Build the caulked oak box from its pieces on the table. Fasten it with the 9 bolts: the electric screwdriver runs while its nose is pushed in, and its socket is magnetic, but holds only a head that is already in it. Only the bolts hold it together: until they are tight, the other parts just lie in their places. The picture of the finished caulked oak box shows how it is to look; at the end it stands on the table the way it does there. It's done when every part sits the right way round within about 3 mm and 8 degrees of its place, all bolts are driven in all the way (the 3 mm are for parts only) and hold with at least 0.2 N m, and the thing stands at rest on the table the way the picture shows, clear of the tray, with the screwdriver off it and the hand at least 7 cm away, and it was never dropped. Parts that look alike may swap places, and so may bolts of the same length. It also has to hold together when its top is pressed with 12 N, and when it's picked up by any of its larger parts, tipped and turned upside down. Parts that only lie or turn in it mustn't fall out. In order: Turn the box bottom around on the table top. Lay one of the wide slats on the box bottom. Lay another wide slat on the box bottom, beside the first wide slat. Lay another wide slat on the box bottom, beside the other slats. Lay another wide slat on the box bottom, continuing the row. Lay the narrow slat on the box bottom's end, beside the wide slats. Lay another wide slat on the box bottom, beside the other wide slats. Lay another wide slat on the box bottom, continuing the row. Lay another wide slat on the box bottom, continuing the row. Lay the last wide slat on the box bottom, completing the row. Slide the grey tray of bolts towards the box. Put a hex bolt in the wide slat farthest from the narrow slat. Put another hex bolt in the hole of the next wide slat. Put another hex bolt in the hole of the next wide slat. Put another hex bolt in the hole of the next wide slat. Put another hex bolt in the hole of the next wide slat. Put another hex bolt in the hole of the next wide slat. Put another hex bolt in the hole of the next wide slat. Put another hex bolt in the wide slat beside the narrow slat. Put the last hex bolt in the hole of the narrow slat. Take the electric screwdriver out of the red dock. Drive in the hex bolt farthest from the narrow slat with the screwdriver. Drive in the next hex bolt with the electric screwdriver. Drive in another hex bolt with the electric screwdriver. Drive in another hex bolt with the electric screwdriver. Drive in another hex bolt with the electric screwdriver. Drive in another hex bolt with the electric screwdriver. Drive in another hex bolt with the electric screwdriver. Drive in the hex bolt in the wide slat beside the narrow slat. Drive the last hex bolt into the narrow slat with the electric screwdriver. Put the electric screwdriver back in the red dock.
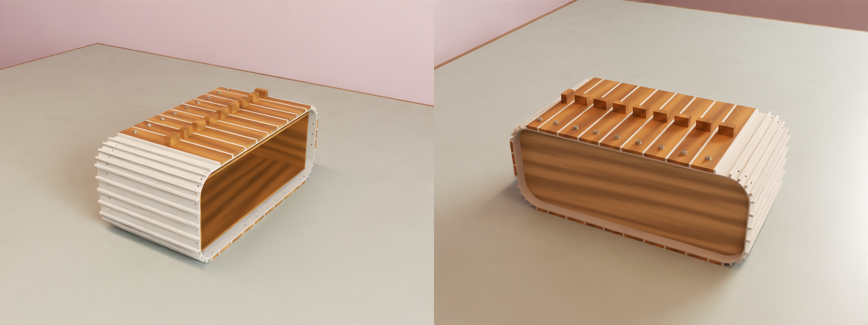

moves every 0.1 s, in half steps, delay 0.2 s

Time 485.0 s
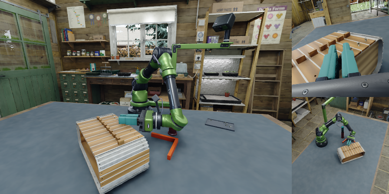C515 R473557371401500511511500599012e519495410

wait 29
R500498500
R500496500
R504490500
R511482501500498496500
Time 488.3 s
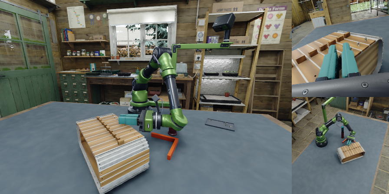C515 R473557371401500511511500599012e519495410

R523480498499496488500
R544486493498492481500
R565492491498490474500
R585498492499488468500e494472524
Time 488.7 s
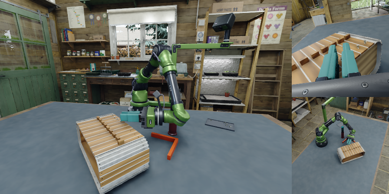C515 R477553370401506508508500600012e519490414

R598502496499486466512
R605504502500486469500
R608508508500488473500
R605512514501490476500
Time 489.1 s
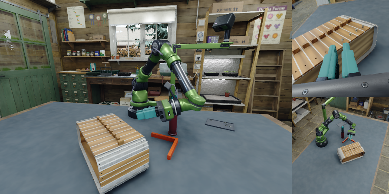C515 R497553369405530498498500600012e519485419

R601516518501490476500
R595518526503490477500
R592520531503490477500
R590522530502490479500e514506503
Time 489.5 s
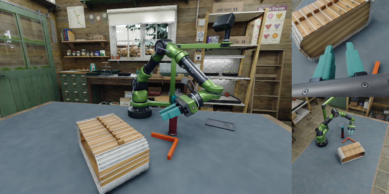C515 R520556373413548491490500599024e524485422

R592524531504490479500
R593526534504490479500
R594526537504490479500
R591526538505490482500
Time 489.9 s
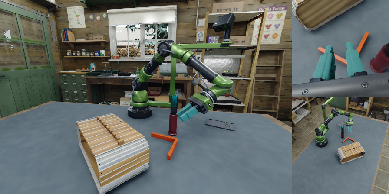C515 R541561380422562486482500598024e529487423

R588524543505490482500
R585526548506490480500
R585526553504490479500e519520498
R585526553506490480500e518526491
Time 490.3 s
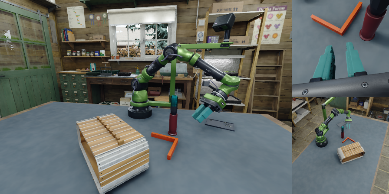C515 R561567389433572483474500597024e535491425

R587526554506488479500e522530493
R589530555506488479500e526536493
R590530553508488480500e527544491
R589530550509486478500
